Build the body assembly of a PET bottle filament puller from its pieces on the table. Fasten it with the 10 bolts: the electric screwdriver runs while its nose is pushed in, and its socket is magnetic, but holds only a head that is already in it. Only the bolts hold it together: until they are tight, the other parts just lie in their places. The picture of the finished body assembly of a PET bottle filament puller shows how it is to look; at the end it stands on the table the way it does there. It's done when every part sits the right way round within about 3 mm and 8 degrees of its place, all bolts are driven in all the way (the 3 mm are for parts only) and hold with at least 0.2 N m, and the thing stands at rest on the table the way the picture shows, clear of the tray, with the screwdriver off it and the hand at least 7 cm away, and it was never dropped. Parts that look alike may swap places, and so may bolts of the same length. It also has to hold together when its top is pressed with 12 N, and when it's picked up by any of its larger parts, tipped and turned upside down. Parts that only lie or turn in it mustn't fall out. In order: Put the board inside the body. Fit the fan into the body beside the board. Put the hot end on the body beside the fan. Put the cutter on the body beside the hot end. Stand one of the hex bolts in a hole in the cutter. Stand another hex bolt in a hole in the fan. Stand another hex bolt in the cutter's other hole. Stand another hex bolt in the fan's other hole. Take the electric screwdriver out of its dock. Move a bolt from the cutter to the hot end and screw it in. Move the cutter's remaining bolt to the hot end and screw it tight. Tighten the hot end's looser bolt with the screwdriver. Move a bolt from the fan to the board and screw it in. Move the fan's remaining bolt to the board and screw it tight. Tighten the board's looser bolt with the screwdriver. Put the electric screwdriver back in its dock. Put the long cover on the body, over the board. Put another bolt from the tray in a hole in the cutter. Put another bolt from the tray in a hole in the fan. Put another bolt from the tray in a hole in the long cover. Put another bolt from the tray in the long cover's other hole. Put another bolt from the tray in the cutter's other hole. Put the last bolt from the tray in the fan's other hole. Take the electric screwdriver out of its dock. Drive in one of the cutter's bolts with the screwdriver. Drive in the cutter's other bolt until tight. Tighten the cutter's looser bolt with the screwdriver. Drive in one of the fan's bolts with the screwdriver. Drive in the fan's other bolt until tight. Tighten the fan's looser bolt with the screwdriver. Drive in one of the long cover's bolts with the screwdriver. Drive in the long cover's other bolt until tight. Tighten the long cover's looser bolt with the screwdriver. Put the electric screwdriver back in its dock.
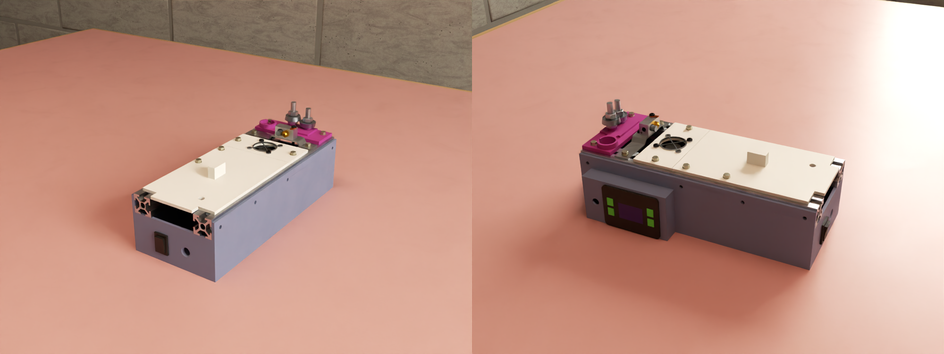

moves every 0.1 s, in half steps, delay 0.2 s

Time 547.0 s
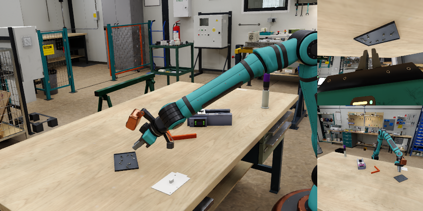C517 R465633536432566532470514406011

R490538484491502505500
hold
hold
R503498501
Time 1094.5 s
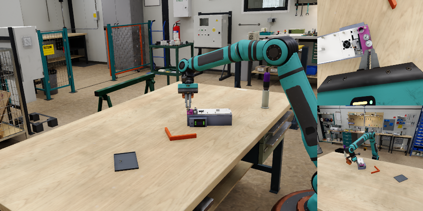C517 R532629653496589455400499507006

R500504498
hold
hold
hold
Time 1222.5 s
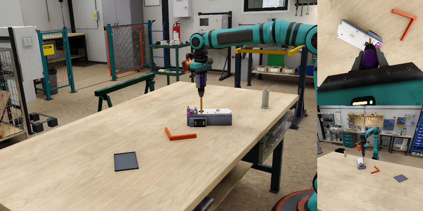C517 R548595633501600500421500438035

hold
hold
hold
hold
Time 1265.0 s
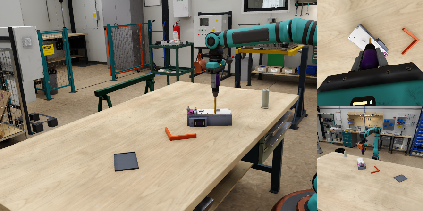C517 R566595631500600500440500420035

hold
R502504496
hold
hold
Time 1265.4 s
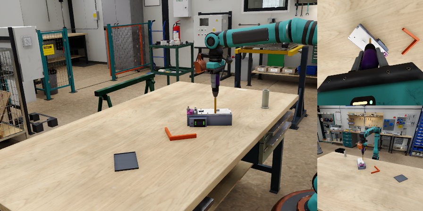C517 R566595632500600500440500420035

hold
hold
hold
hold
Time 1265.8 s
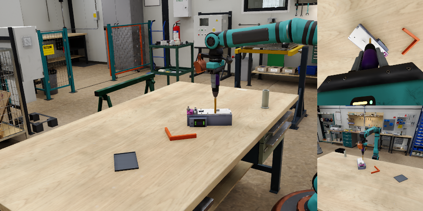C517 R566595631500600500440500420035

hold
hold
hold
hold
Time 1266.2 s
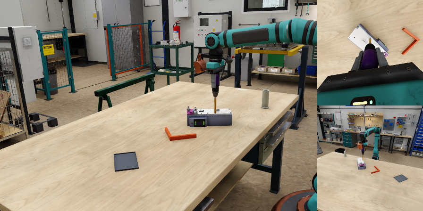C517 R566595631500600500440500420035

hold
hold
hold
hold
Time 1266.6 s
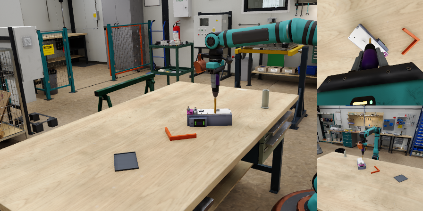C517 R566595631500600500440500420035

hold
hold
hold
hold
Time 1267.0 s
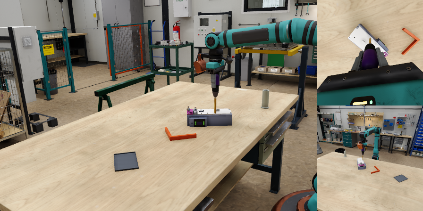C517 R566595631500600500440500420035

hold
hold
R502502499
R502498499
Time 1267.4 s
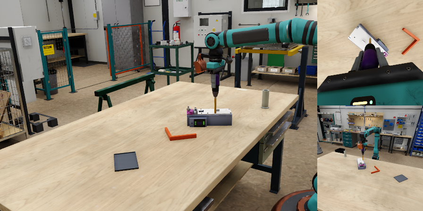C517 R566595631500600500440500420035

R502496499499498498500
R503492498499494498500
R503460498
R502418496
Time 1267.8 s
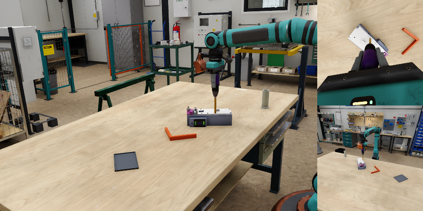C517 R566595632501600500440500420035

R498402497500504500500
R488426496500512500500
R468474501500528500500
R448510504500544500500
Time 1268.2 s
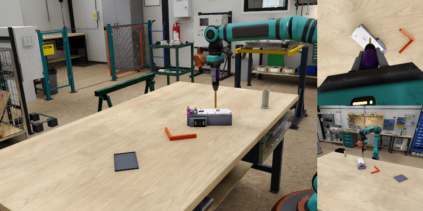C517 R566585631501600499442500419035

R448532503500544500500
R462540500500532500500
R483530498501516501500
hold
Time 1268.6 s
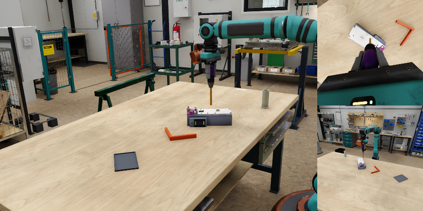C517 R559584632501600498426500432035

hold
R501496498
hold
hold
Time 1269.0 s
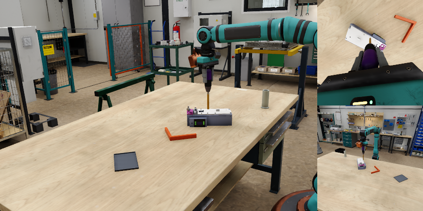C517 R556589632501600499422500438035

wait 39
R501496498
R500502500
R499506502
R499510502
R500510500
R500510500
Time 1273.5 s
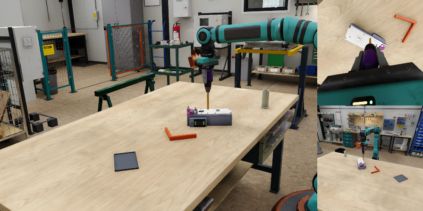C517 R556590632501600499422500438035

R500508500
R500508500
R500508497
R500506497
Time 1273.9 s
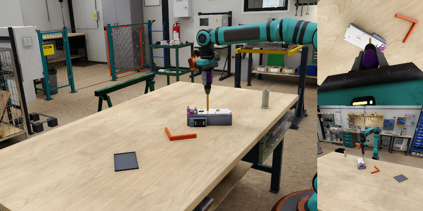C517 R556592633501600499422500438035

R501506498
R501504498
R501502498
R501504498
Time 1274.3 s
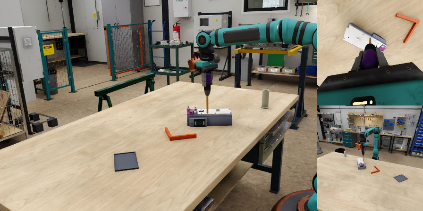C517 R555594633501600499422500438035

R501506498
hold
hold
hold
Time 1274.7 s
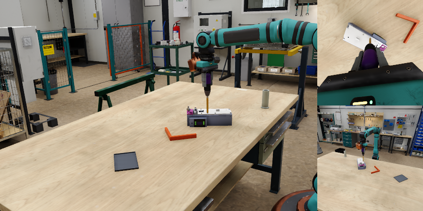C517 R556594633501600499422500438035

hold
hold
hold
R501502498
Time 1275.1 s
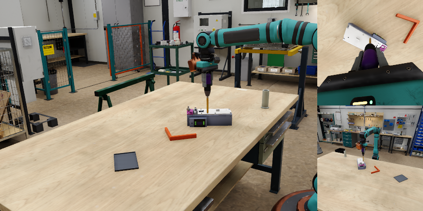C517 R556594633501600499422500438035

R501502498
R501504498
hold
R501504498
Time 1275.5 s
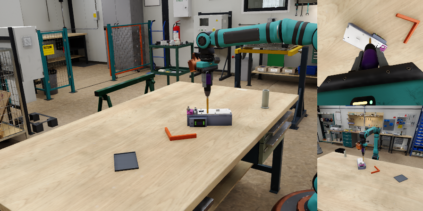C517 R556595633501600499422500438035

hold
hold
hold
hold
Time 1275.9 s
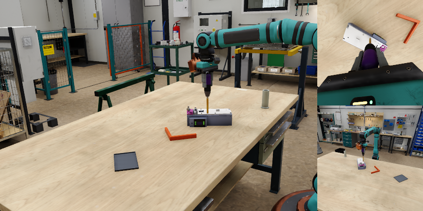C517 R556595633501600499422500438035

hold
hold
hold
hold
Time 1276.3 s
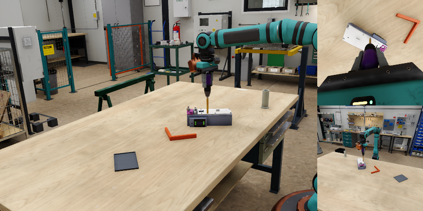C517 R556595633501600499422500438035

hold
R500504500
hold
hold
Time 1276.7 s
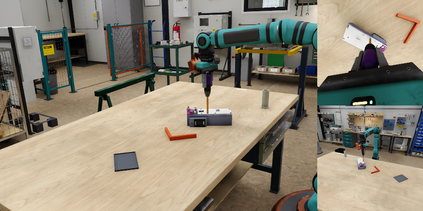C517 R556595633501600499422500438035

hold
R501504498
hold
hold
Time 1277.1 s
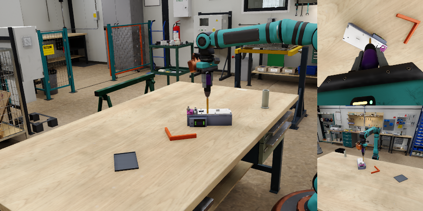C517 R555595633501600498422500438035

hold
hold
hold
hold
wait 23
